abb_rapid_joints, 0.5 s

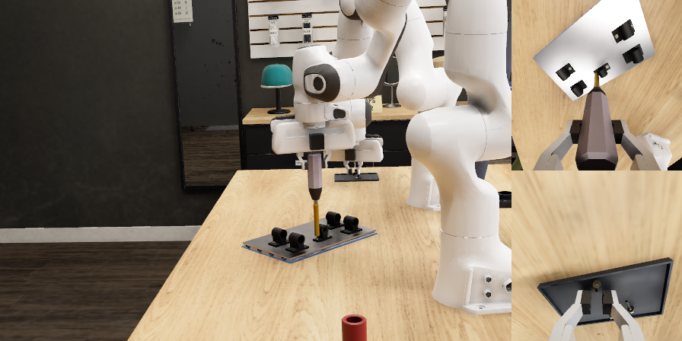R joints -34 23 -17 148 35 11 -161, 283 -713 22, 0 1 -100, -98 22 0, 12. L joints 67 -4 -21 144 -2 40 -29, 378 27 209, 0 -1 -100, -97 -24 0, 33. Camera 285 1829 600, 13 -97 -22, -99 -12 -5
T_ROB_R: MoveAbsJ [-34.3,23.5,-16.5,148.0,35.2,11.4,-161.4], vmax, fine, tool0;
T_ROB_R: g_MoveTo 12.5;
T_ROB_L: MoveAbsJ [67.4,-4.2,-21.4,143.5,-1.6,40.3,-28.7], vmax, fine, tool0;
T_ROB_L: g_MoveTo 32.7;

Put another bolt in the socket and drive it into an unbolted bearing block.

T_ROB_R: MoveAbsJ [-34.9,24.1,-15.9,147.8,35.9,11.0,-161.3], vmax, fine, tool0;
T_ROB_L: MoveAbsJ [67.4,-4.0,-21.3,143.6,-1.5,40.0,-28.8], vmax, fine, tool0;
T_ROB_L: g_MoveTo 22.7;
